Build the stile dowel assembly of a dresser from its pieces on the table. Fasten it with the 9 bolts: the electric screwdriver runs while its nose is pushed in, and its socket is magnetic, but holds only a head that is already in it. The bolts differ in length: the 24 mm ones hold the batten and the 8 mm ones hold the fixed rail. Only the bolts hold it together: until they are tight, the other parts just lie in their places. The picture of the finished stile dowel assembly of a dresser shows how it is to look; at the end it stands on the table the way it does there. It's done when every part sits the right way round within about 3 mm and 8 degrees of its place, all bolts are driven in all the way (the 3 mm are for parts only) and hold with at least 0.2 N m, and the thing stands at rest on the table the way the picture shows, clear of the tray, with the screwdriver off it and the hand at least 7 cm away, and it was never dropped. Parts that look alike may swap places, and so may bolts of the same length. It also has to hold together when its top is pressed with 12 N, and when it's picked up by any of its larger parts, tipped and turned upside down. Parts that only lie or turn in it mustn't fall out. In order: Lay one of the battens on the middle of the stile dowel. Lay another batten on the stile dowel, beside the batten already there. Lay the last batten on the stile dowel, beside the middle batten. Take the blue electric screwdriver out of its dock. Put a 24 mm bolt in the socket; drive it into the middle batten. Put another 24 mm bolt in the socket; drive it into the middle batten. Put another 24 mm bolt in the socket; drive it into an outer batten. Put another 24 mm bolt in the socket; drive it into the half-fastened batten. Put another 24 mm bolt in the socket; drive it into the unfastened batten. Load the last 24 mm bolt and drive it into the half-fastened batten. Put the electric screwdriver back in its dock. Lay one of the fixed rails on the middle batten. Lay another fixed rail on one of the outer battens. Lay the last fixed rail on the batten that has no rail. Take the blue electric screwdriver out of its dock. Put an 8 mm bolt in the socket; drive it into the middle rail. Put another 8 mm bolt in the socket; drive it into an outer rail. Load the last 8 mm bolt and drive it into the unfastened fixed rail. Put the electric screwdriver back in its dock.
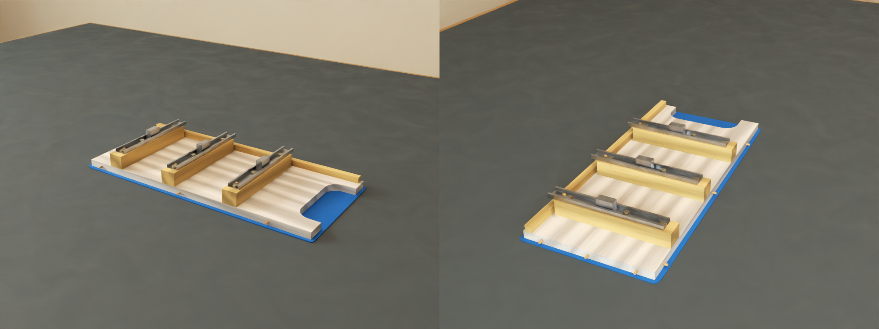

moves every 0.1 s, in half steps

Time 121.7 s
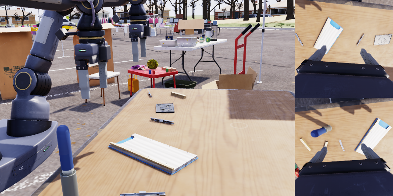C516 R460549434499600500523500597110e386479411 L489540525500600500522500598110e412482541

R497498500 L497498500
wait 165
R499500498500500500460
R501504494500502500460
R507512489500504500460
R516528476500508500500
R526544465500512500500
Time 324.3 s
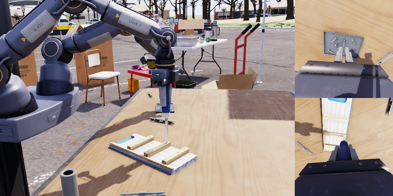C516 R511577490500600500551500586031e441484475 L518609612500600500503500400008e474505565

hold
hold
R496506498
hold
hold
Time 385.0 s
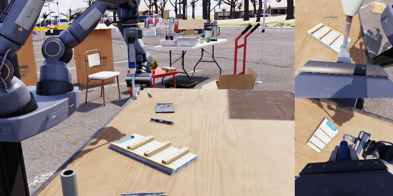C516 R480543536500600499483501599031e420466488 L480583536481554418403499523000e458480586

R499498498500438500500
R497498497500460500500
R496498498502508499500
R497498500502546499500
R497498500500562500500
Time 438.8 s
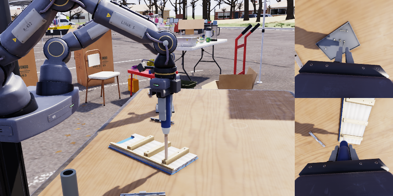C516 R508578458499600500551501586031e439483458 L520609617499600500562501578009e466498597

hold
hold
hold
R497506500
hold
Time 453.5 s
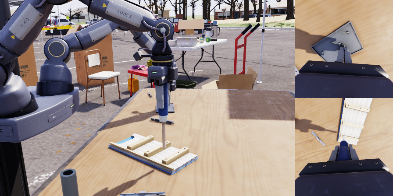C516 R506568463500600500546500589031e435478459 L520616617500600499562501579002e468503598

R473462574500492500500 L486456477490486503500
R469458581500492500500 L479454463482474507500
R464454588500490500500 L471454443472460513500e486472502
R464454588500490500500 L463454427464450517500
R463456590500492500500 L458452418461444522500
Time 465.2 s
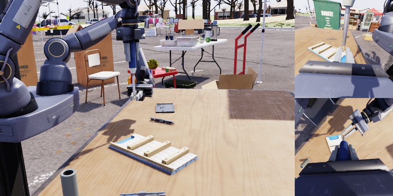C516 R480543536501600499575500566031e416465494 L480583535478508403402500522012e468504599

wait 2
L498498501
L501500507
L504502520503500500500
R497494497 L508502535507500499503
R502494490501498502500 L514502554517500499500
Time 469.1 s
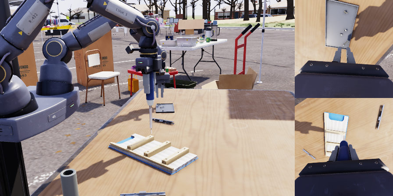C516 R497568504500600499551501586031e431474480 L510608627500600500400500495015e468496587

hold
hold
hold
hold
hold
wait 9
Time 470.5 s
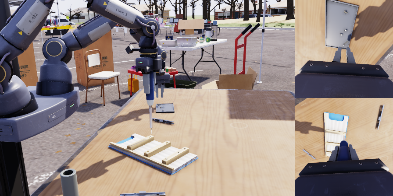C516 R497568504500600499551501586031e431474480 L510608627500600500400500495015e468496587

hold
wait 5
R494500499
R493504501
R493508501
R493510501
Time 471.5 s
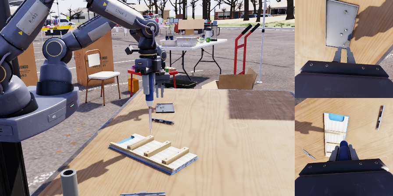C516 R496570505500600499551501586031e431474480 L510608627500600500400500495015e468496587

R493508501
R494504499
R496504498
R497504497
R497504497
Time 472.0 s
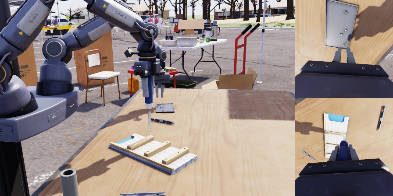C516 R495572505500600499551501586031e432474481 L510608627500600500400500495015e468496587

hold
hold
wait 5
R497498500
R497506500
R497516500
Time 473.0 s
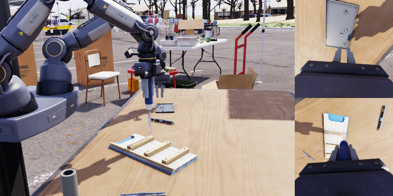C516 R495573505500600499551501586031e432474481 L510608627500600500400500495015e468496587

R497516497
R497510497
R497506497
R497508500
R497510500
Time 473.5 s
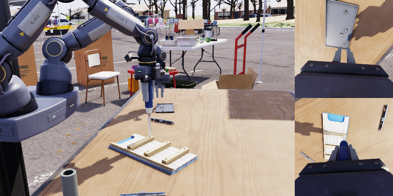C516 R495576505500600500551500586031e433476481 L510608627500600500400500495015e468496587

hold
R497504497
L499498498
R497504497
R496506498
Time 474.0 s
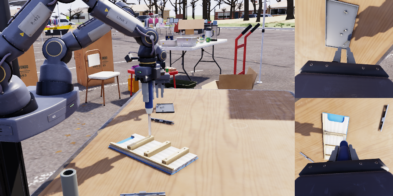C516 R495577505500600500551500586031e433476481 L511608627500600500400500495015e468496587

hold
hold
R497506497
hold
hold
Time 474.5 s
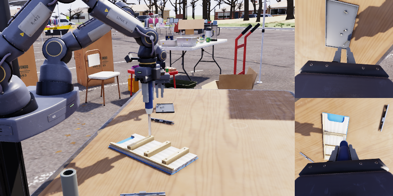C516 R495577505500600500551500586031e434476481 L511608627500600500400500495015e468496587

hold
hold
hold
R496506498
hold
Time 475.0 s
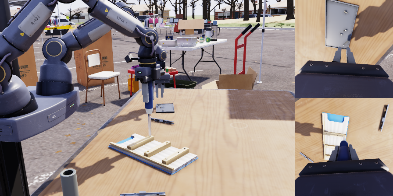C516 R495577505500600500551500586031e434476481 L511608627500600500400500495015e468496587

hold
R497506497
hold
hold
hold
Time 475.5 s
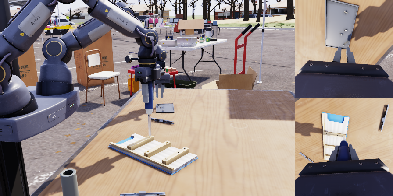C516 R495577505500600500551500586031e434476481 L511608627500600500400500495015e468496587

hold
hold
R496506498
hold
hold
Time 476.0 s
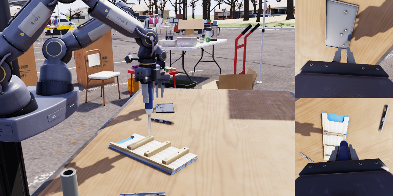C516 R495577505500600500551500586031e434476481 L511608627500600500400500495015e468496587

R497506497
hold
hold
hold
hold
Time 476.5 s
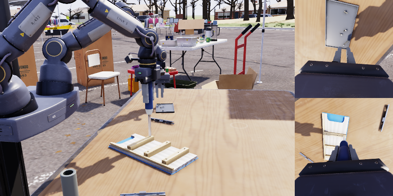C516 R495577505500600500551500586031e434476481 L511608627500600500400500495015e468496587

hold
R496506498
hold
hold
R497506497
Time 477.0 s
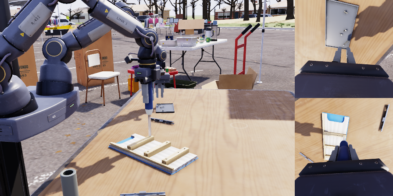C516 R495578505500600500551500586031e434476481 L511608627500600500400500495015e468496587

hold
hold
hold
hold
hold
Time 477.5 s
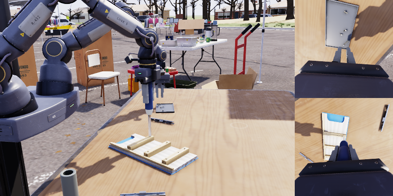C516 R495578505500600500551500586031e434476481 L511608627500600500400500495015e468496587

R497506500
hold
hold
R497506497
hold
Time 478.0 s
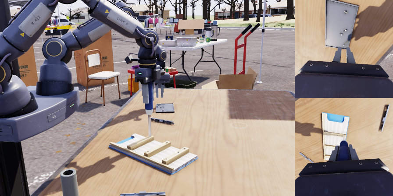C516 R495578505500600499551501586031e434477481 L511608627500600500400500495015e468496587

hold
hold
hold
hold
hold
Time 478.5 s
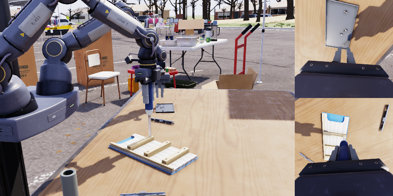C516 R495578505500600500551501586031e434477481 L511608627500600500400500495015e468496587

R496506498
hold
hold
hold
R497506497
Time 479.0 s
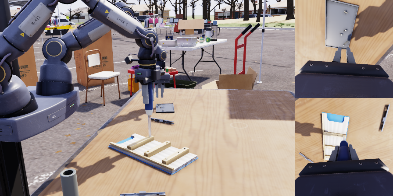C516 R495578505500600500551500586031e434477481 L511608627500600500400500495015e468496587

hold
hold
hold
hold
hold
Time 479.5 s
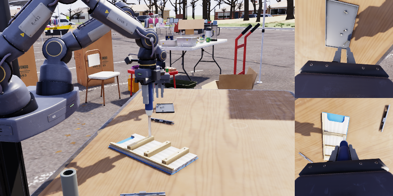C516 R495578505500600500551500586031e434477481 L511608627500600500400500495015e468496587

hold
R497506500
hold
hold
hold
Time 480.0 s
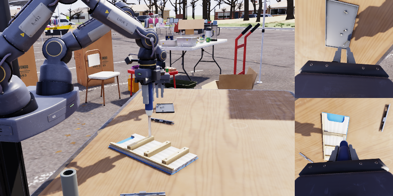C516 R495578505500600499551501586031e434477481 L511608627500600500400500495015e468496587

R497500497
R497494497
hold
hold
hold
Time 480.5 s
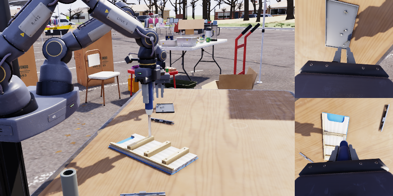C516 R495578505500600500551500586031e434476481 L511608627500600500400500495015e468496587

hold
Re499500514
hold
R497498500500498500500
R497498497500494500500
